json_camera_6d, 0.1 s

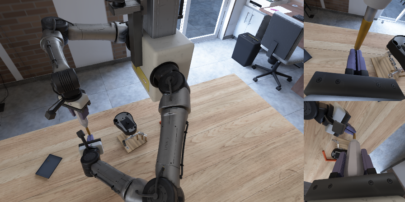R -290 49 741, -2 67 74, -93 -28 24, 34. L -288 182 867, -31 -37 88, 94 -23 24, 2. Base. Camera 1701, 2 -68 -73
{"right": {"position": [-0.290, 0.049, 0.741], "rotation": [-0.368, 0.684, -0.630, -0.930, -0.284, 0.235], "gripper": 0.034}, "left": {"position": [-0.288, 0.182, 0.867], "rotation": [-0.116, -0.900, -0.421, 0.944, -0.232, 0.235], "gripper": 0.002}, "base": [0.000, 0.000, 0.000]}

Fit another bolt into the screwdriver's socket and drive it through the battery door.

{"right": {"position": [-0.290, 0.048, 0.740], "rotation": [-0.368, 0.684, -0.630, -0.930, -0.284, 0.235], "gripper": 0.000}, "left": {"position": [-0.288, 0.188, 0.873], "rotation": [-0.115, -0.900, -0.421, 0.944, -0.231, 0.236], "gripper": 0.003}, "base": [0.000, 0.000, 0.000]}
